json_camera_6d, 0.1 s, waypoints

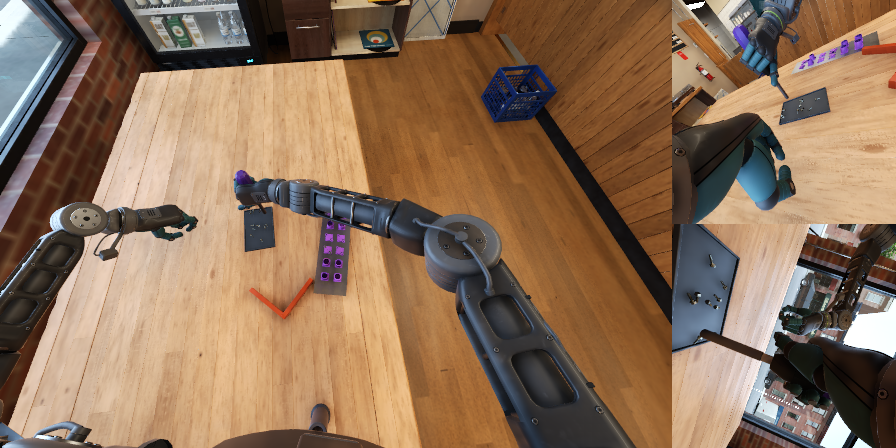R -263 -126 661, -52 -61 60, -84 49 -23, 0, tips 65 96 79, 21 30 73, 5 27 64, -11 31 66. L -444 25 680, 0 41 91, -79 56 -25, 3, tips 18 -34 107, 18 -60 108, 6 -43 74, -10 -40 66. Base. Head 7 66. Camera 701, 0 -41 -91
{"right": {"position": [-0.263, -0.126, 0.661], "rotation": [0.152, 0.625, 0.765, -0.841, 0.489, -0.232], "gripper": 0.000, "thumb": [0.065, 0.096, 0.079], "index": [0.021, 0.030, 0.073], "middle": [0.005, 0.027, 0.064], "ring": [-0.011, 0.031, 0.066]}, "left": {"position": [-0.444, 0.025, 0.680], "rotation": [0.613, 0.720, -0.324, -0.790, 0.559, -0.252], "gripper": 0.003, "thumb": [0.018, -0.034, 0.107], "index": [0.018, -0.060, 0.108], "middle": [0.006, -0.043, 0.074], "ring": [-0.010, -0.040, 0.066]}, "base": [0.000, 0.000, 0.000], "head": [0.122, 1.144]}

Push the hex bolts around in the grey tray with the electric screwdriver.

{"right": {"position": [-0.283, -0.092, 0.651], "rotation": [0.156, 0.625, 0.765, -0.840, 0.491, -0.230], "gripper": 0.000, "thumb": [0.064, 0.096, 0.079], "index": [0.021, 0.030, 0.067], "middle": [0.005, 0.030, 0.060], "ring": [-0.011, 0.033, 0.060]}, "left": {"position": [-0.444, 0.025, 0.680], "rotation": [0.613, 0.720, -0.324, -0.790, 0.559, -0.252], "gripper": 0.004, "thumb": [0.018, -0.034, 0.107], "index": [0.018, -0.059, 0.108], "middle": [0.006, -0.043, 0.074], "ring": [-0.010, -0.040, 0.066]}, "base": [0.000, 0.000, 0.000], "head": [0.112, 1.144]}
